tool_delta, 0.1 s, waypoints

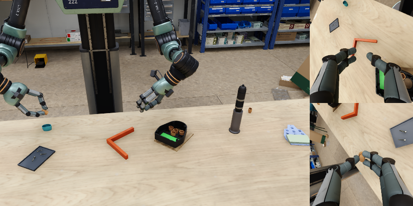R -445 585 902, 63 75 19, -48 57 -66, 5, tips 0 -12 145, 12 10 146, -12 10 147. L -39 566 894, -64 77 -3, 54 49 68, 24, tips 0 21 146, 12 -20 147, -12 -20 146. Base. Camera 720, 0 52 85, 100 0 0

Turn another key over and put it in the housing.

R529487509514509521495t500506498i500496499m500495498 L515484505516508503501t500499500i500500500m500500500 B500501500
